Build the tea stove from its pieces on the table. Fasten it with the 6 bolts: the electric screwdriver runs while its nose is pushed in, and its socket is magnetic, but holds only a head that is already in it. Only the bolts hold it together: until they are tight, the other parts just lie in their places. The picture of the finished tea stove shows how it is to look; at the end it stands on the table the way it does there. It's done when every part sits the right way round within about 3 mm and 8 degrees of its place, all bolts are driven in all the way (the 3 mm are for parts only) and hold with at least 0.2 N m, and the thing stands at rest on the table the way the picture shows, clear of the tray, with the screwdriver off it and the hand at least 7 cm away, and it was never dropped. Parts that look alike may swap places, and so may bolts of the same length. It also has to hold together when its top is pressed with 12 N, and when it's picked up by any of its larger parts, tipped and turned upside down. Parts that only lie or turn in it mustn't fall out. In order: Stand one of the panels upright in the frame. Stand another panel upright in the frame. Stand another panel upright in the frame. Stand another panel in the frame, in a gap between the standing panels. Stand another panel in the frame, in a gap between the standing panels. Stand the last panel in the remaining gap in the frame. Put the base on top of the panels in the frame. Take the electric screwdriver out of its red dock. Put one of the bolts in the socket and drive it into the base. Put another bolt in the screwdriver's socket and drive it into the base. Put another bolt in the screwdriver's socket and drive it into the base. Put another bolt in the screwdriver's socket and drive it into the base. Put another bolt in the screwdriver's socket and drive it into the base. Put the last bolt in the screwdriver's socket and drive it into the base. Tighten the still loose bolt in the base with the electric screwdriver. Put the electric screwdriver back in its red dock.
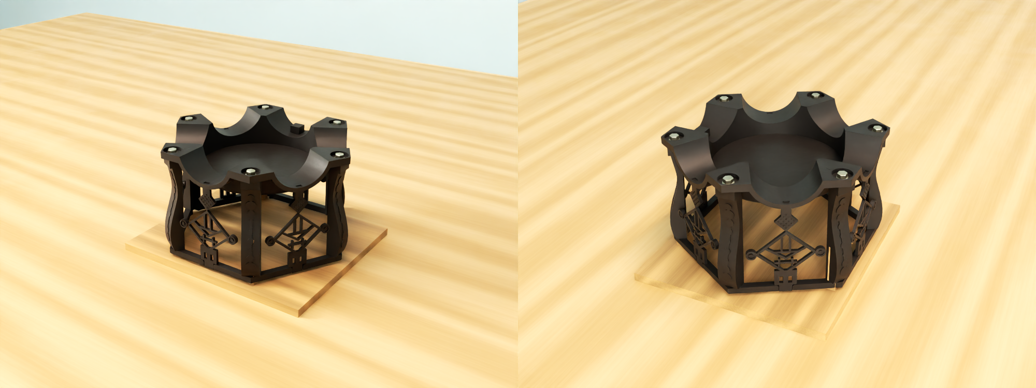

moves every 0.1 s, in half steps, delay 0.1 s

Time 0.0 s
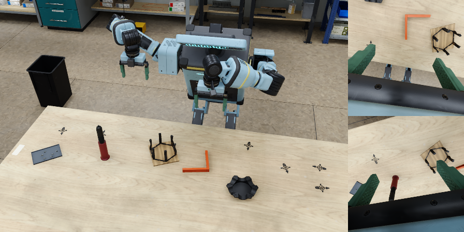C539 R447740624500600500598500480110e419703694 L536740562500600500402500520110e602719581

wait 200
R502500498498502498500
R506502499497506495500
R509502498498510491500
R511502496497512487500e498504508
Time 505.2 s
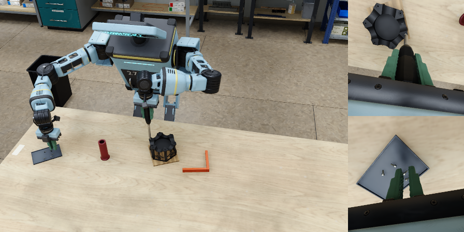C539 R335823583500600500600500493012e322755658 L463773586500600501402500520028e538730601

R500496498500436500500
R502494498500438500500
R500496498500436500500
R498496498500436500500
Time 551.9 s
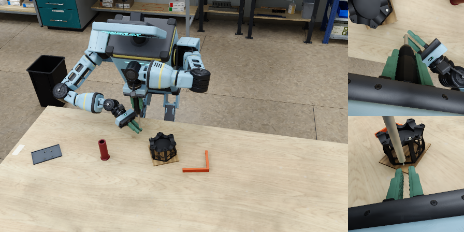C539 R448811603574537444440498420012e335789661 L449770603500600500402500520028e524727599

hold
L500496500
hold
hold
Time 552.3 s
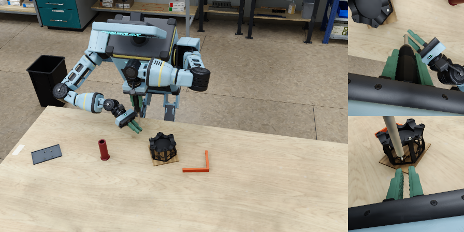C539 R448811603574538444440498420012e335789661 L449768603500600500402500520028e524726599

hold
hold
hold
hold
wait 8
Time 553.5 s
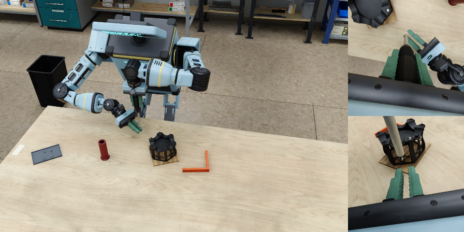C539 R448811603574538444440498420012e335789661 L449768603500600500402500520028e524726599

hold
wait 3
R502498500498500498500 L502498498
R515492499494496491500 L511500494
R526484495489492482500 L525500489
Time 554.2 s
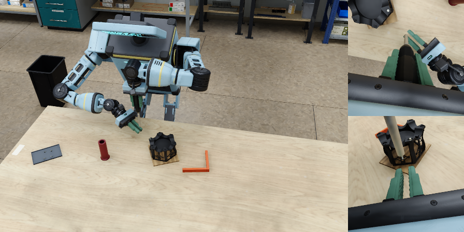C539 R449811603574536444440498420012e335789661 L449768603500600500402500520028e524726599

R532480494488490477500 L548500475e547502510
R532482494488492477500 L569500463
R521488496493494486500 L583502456
R507494497497498495500 L585502452
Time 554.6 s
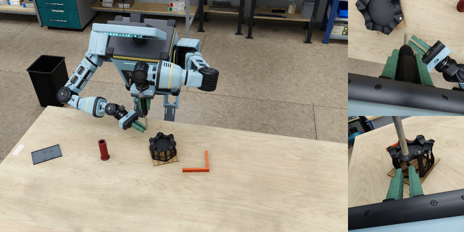C539 R455807602582519446445500416012e339796663 L461768596500600500402500521028e534727601

L588502451e570510527
L588498449
L590496451
L586498456
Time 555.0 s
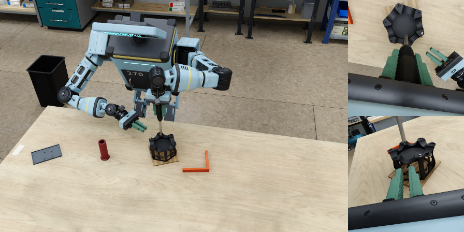C539 R456807602583518447446500416012e340796663 L480769585500600500402500520028e550730606

L573506464
L554514474e532506521
L529516486
L510512492
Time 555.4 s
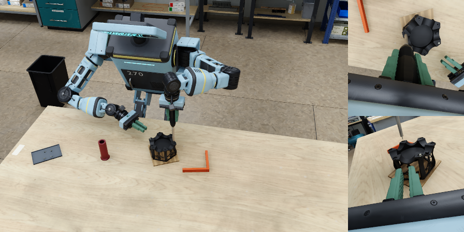C539 R456807602583518447446500416012e340796663 L494771578500600500402500520028e561733612

hold
hold
hold
hold
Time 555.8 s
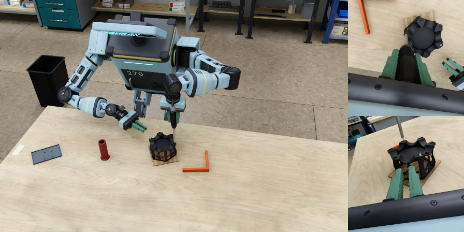C539 R456807602583518447446500416012e340796663 L495772577500600500402500520028e561734612

hold
hold
hold
hold
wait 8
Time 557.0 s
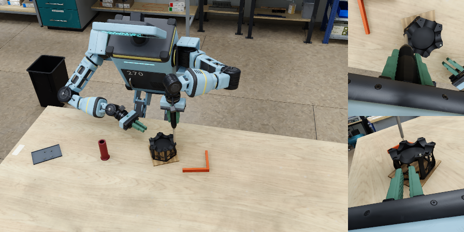C539 R456807602583518447446500416012e340796663 L495772577500600500402500520028e561733612

hold
hold
hold
hold
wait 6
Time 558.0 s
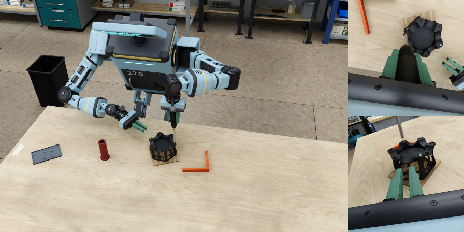C539 R456807602583518447446500416012e340796663 L495772577500600500402500520028e561733612

hold
hold
hold
hold
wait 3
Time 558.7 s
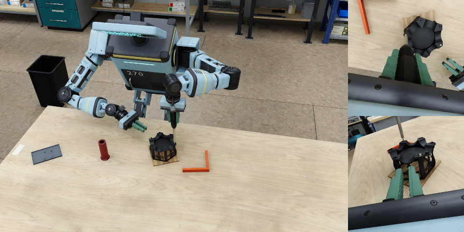C539 R456807602583518447446500416012e340796663 L495772577500600500402500520028e561733612

hold
hold
hold
hold
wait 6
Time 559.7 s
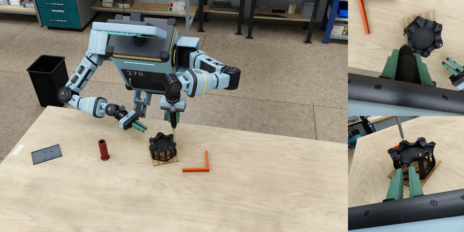C539 R456807602583518447446500416012e340796663 L495772577500600500402500520028e561733612

hold
hold
hold
hold
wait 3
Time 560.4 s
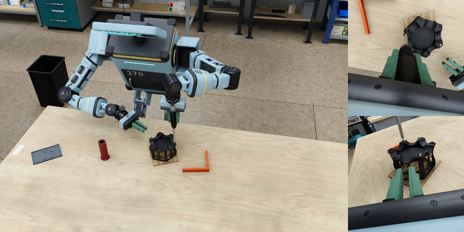C539 R456807602583518447446500416012e340796663 L495772577500600500402500520028e561733612

hold
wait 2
L502500500
L502502502
L502504502
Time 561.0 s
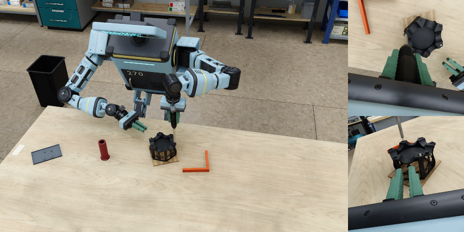C539 R456807602583518447446500416012e340796663 L495772577500600500402500520028e561734612

L502506500
L502506500
L500504502
hold
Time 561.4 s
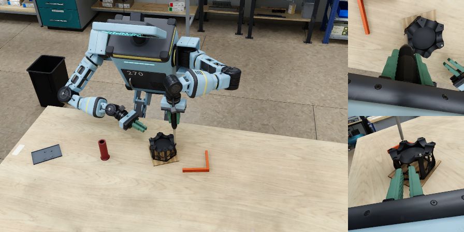C539 R456807602583518447446500416012e340796663 L495774578500600500402500520028e562734613

L500504500
hold
hold
hold
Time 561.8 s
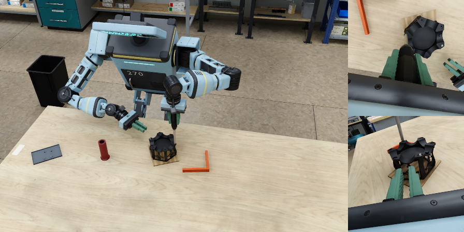C539 R456807602583518447446500416012e340796663 L495774578500600501402500520028e562735613

hold
hold
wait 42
L500500500
L498502500
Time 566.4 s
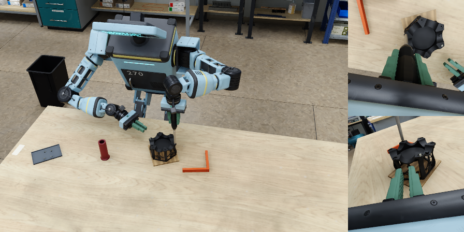C539 R456807602583518447446500416012e340796663 L495774578500600501402500520028e562735613

L498502500
L500502500
hold
hold
hold
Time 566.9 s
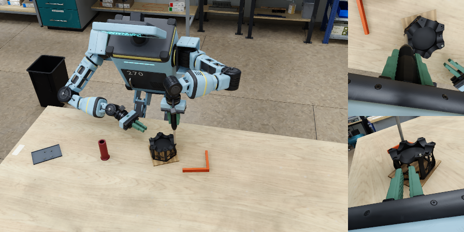C539 R456807602583518447446500416012e340796663 L495775578500600501402500520028e562735613

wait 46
L500502498
L500504500
L500506500
hold
L500506498
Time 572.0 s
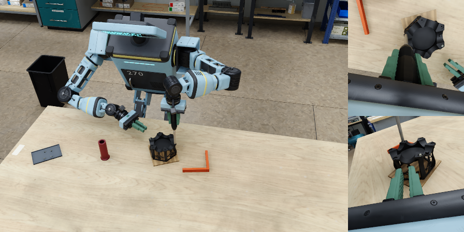C539 R456807602583518447446500416012e340796663 L495775578500600500402500520028e562735613

hold
L500506500
R500500500
hold
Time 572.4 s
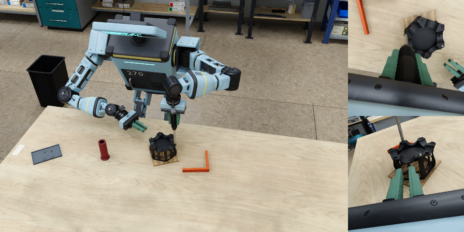C539 R456807602583518447446500416012e340796663 L495775578500600500402500520028e562735613

hold
hold
Le497530495
R498500500 L500508500
R491502496504502501500
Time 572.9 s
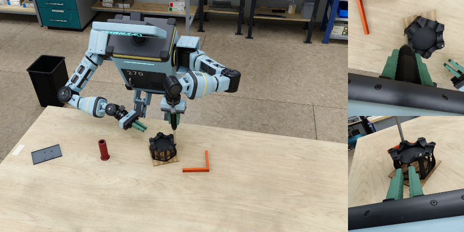C539 R456807602583518447446500416012e340796664 L495775578500600500402500520028e562737612

R475506493510504502500
R451508490520508504500
R428510485529512508500
R409514484537514510500e439426500
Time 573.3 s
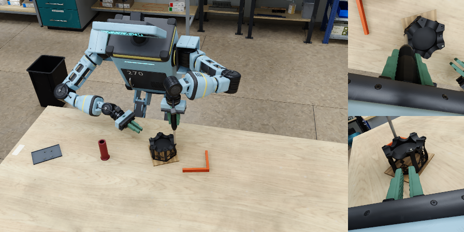C539 R448808600580526445442508419012e336792664 L495776578500600500402500520028e562739612

R400518481541516510500 L500508498
R399516483541516510500
R397512483541516510500
R397514483540516512500
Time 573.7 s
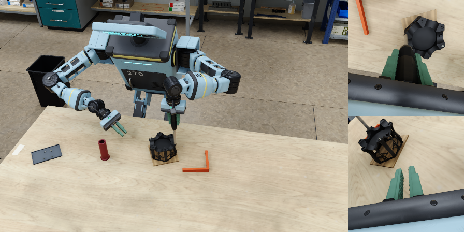C539 R426811597571547447432526432012e323773664 L495776578500600501402500520028e561739612

R399514483540516512500e473406505
R401512486539516510500
R400510488539516510500
R401510486538518512500 L500508500
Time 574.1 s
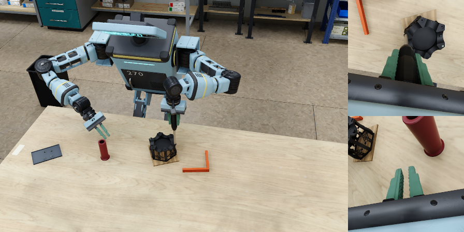C539 R403814594560567456422538451012e316753666 L495776578500600501402500520028e561739612

R401512484538522514500
R397510483534526515500
R397508485529528516500e494478507
R393508486529530520500 Le500500500
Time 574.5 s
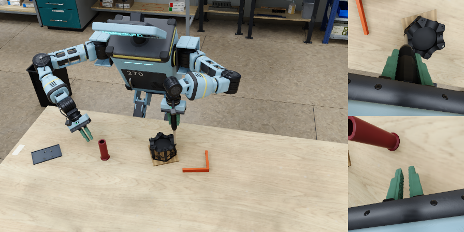C539 R381816591546582466411540476012e314747670 L495776578500600501402500520028e562739612

R392508488526532522500
R391508486527532520500
R388512487527532520500
R391506484526530522500 L500508498
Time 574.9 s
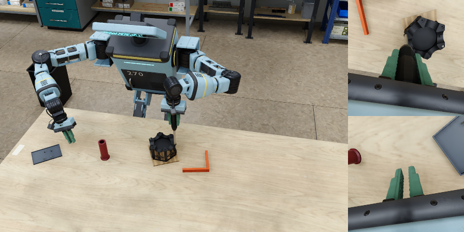C539 R357818589527593476404529506012e314742670 L495776578500600500402500520028e562739612

R392506488526532522500
R400510490524530521500e519490467
R406514489525528519500 L500506500
R425520489519524516500
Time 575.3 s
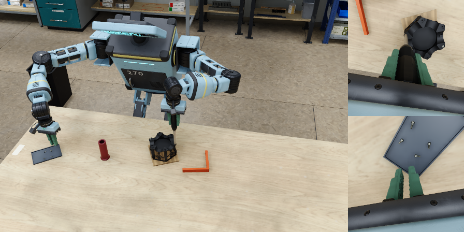C539 R333819587508599491406511532012e316741665 L495776578500600501402500520028e562738612

R444528495514518513500 L500510500
R468524497509510508500 L500508500
R488520498
R498514498
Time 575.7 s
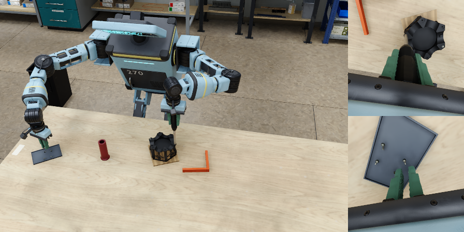C539 R323824586501600501410501543012e320743659 L495776578500600500402500520028e562738612

L500506500
hold
L500508500
hold
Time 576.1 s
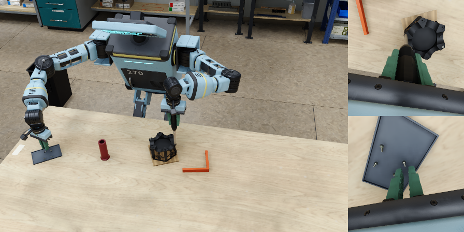C539 R323826586501600500410500543012e321744658 L495776578500600501402500520028e562738612

hold
hold
hold
hold
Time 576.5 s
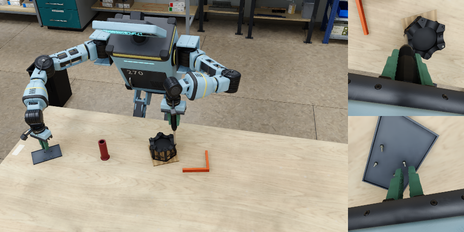C539 R323826586501600500410500543012e321744658 L495777578500600500402500520028e562738612

hold
hold
hold
hold
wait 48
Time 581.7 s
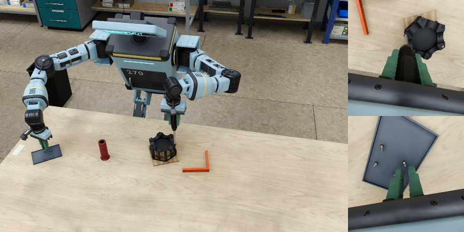C539 R323826586501600500410500543012e321744658 L495777578500600500402500520028e562738612

hold
hold
hold
hold
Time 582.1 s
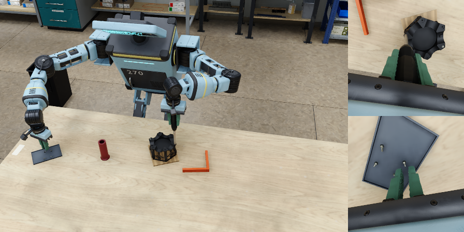C539 R323826586501600500410500543012e321744658 L495777578500600500402500520028e562738612

R500502500
R498504500 L500506498
R498508498 L500502500
R500512498 L500500500
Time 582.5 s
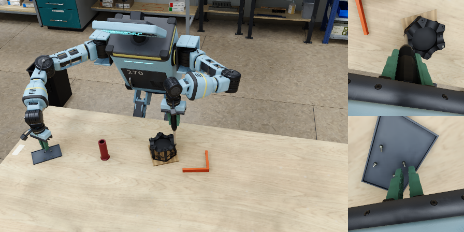C539 R323826586501600500410500543012e321744658 L495776578500600501402500520028e562738612

R502516498 L500498502
R502514500500502500500 L500494500
R502512500 L500492500
L500488500
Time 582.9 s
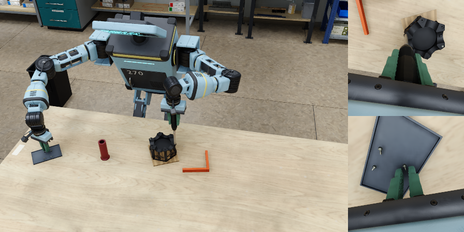C539 R323829586501600500410500544012e321745657 L495776578500600501402500520028e562738612

R500504500500500500488 L500486500
L500490500
hold
hold
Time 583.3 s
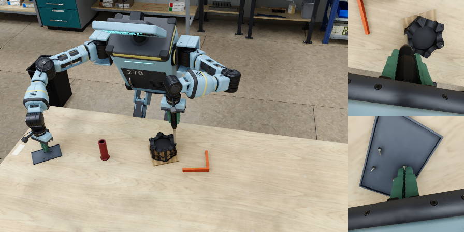C539 R323830586501600500410500544002e321746657 L495774578500600500402500520028e561737612

L500498500
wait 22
R500500500 L500496500
R500494500 L498492500
R504486501498498500500 L493484505
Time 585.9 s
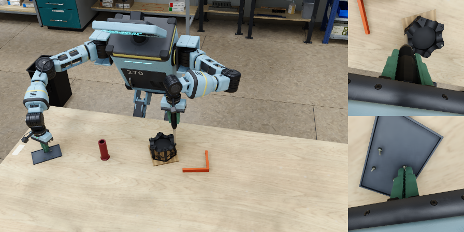C539 R323830585501600500410500544002e321746657 L495774578500600500402500520028e561737612

R518476502495494497500 L477478514
R538474504489488494500 L456478526e473480484
R564480509484482491500 L431484537e460466477
R583488511478478487500 L415490546
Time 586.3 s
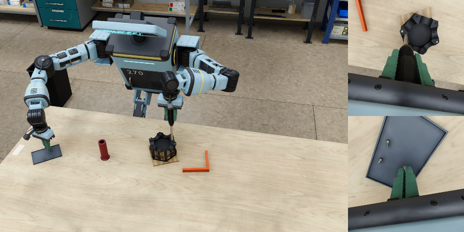C539 R328825586503600496408504539002e319743660 L490770581500600500402500520028e558735610

R595494513475474485500 L408494549502500500500e437482469
R601484506473472482500 L406490548
R604492509473470482500 L410494551
R605498515475470483500 L416498552e428486475
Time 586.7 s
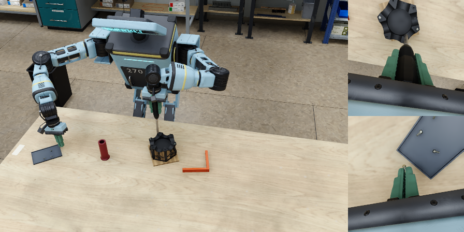C539 R348822587515597479404519519002e315742667 L470767591500600500402500520028e545729604

R601490517473472484500e488514518 L419490547
R600488519473472484500 L430494541
R600488519473472482500 L449494528
R598492520471472484500 L471498514
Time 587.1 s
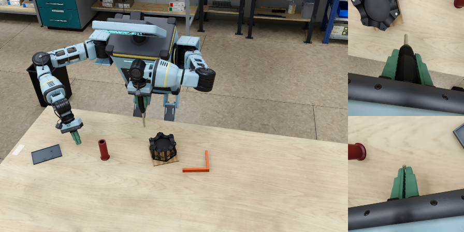C539 R370821591532588465405532492002e313745671 L453767602501600501402500520028e529727599

R598494518468476487500e503518496 L489500506
R597492516467478489500 Le498494502
R599490516465480491500e509554496
R601488517463482492500
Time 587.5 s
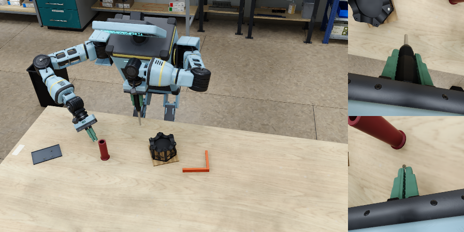C539 R392819594548575454413535466002e314750670 L449767604500600501402500520028e525726599

R603486513460484494500 L498496500500500500500
R603492515460484494500 L500502500
R600486512460484494500
R599484514460484494500
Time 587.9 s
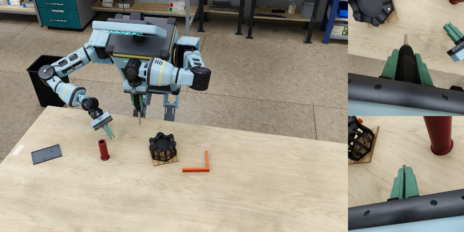C539 R415817598558557442420526446002e319767668 L449767604500600501402500520028e525725599

R598484518458484494500
R594486521460486494500
R586488518464486495500
R573490513468488496500
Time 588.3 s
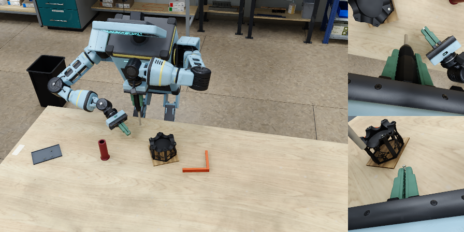C539 R436813601567536435428511432002e329785667 L449767604500600501402500520028e525725599

R552494507478492496500
R532496504488494498500
R514498503
hold
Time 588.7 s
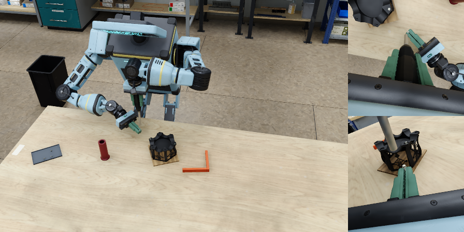C539 R449812603572523435433501426002e337795667 L449767604500600501402500520028e525725599

hold
R500500500
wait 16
R500500500500500502500
R500500500503500505500
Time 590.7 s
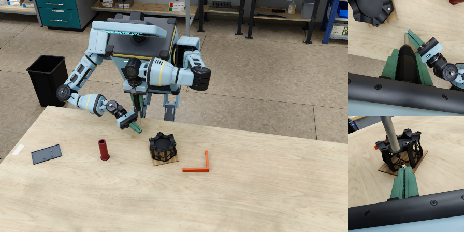C539 R449812603572524435433500426002e337795667 L449767604500600501402500520028e525725599

R502498500507500507500
R502498502510500512500
R500498502510500512500
R498500502508500510500
